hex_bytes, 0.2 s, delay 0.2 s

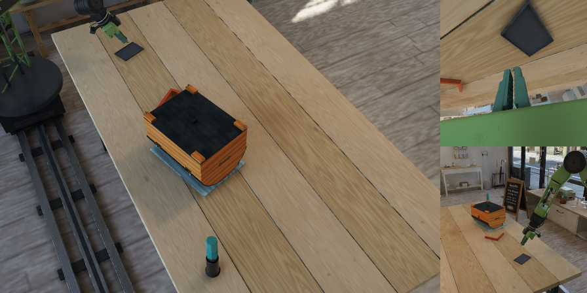R -425 1274 1649, 47 88 12, -29 2 96, 6. Base. Camera 1368, -1 77 63, 100 1 0

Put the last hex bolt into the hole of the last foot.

7AB7C677F7F48B77AFFFF800800800
